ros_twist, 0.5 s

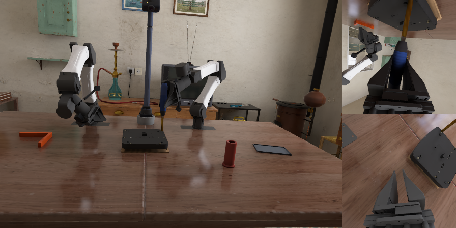R 269 -200 87, -32 58 -75, 52 77 38, 18. L 272 76 163, 63 -67 -38, 73 68 1, 30. Camera 1360 -9 386, -97 11 -23, 10 99 7

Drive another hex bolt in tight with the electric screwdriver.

right_twist: {linear: {x: 0.000, y: 0.000, z: 0.000}, angular: {x: 0.00, y: 0.00, z: 0.00}}
right_gripper: {position: 0.018}
left_twist: {linear: {x: 0.001, y: -0.001, z: 0.006}, angular: {x: -0.02, y: -0.01, z: 0.00}}
left_gripper: {position: 0.020}
